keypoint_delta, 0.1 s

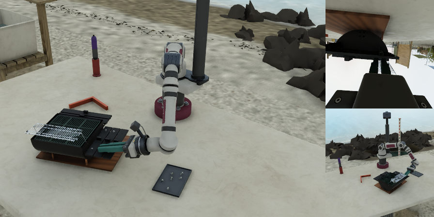R -200 749 1056, -93 26 24, -25 0 -97, 6. Camera 839, 1 49 87, 100 -1 0

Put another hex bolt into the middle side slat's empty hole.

R499497500499505495502506503
